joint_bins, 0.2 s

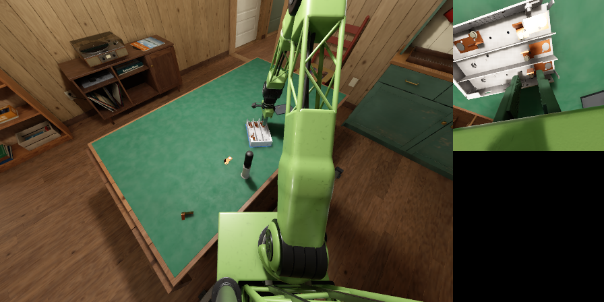R joints 4 45 116 1 20 -98, 773 -48 54, 0 1 -100, 100 6 0, 30. Torso joints 638. Base. Head 0 54. Camera 13 194 790, 59 0 -81, 0 -100 0

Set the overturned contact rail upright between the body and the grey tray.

123 121 127 109 149 150 84 128 128 128 128 128 128
